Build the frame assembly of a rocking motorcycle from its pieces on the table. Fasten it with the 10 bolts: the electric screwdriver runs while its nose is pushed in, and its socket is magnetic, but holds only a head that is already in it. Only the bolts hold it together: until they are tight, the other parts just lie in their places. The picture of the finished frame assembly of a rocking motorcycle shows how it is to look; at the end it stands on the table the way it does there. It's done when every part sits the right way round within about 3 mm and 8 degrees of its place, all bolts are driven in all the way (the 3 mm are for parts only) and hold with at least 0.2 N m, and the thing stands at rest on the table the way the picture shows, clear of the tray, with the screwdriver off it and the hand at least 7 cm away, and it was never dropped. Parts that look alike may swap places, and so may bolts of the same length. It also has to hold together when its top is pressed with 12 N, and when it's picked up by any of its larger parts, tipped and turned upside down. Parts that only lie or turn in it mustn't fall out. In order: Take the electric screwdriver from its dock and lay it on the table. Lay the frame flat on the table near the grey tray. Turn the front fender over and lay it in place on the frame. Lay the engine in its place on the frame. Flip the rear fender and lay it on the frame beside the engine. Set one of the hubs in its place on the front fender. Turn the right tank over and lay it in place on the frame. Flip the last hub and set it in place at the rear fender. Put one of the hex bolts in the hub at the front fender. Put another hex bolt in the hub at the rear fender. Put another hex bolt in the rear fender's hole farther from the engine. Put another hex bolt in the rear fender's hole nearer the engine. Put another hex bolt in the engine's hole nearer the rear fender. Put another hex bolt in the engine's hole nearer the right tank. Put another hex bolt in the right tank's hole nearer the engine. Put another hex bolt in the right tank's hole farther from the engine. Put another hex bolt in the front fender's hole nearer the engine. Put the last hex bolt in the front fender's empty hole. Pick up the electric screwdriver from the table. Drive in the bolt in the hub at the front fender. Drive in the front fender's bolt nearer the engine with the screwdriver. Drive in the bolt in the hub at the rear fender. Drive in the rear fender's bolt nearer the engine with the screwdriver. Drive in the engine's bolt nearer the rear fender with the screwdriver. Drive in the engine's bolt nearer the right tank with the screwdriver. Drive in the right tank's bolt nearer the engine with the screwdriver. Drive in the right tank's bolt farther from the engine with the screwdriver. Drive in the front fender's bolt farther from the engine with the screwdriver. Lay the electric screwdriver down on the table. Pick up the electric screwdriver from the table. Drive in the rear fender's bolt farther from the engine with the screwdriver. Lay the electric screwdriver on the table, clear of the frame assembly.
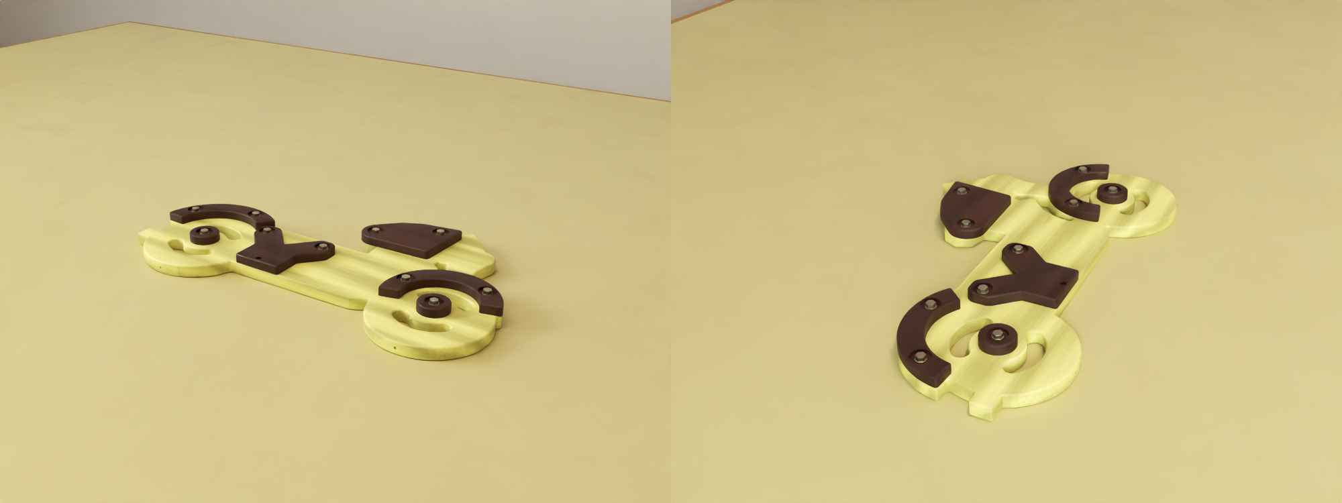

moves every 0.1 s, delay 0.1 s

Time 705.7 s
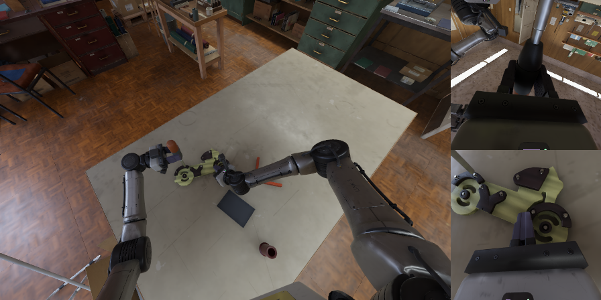C562 R490680320443560556570500571000e587613300 L453644323596496528472499596035e426648231 E484562

L500503498
L500503498
L500503498
L500503498
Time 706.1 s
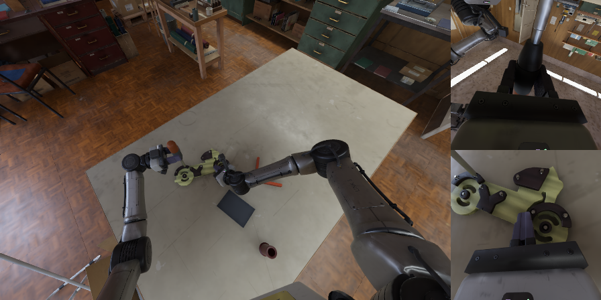C562 R490680320443560556570500571000e587613300 L453645323596495528472499596035e427649231 E484562

hold
hold
L500503498
L500504499
L500504499
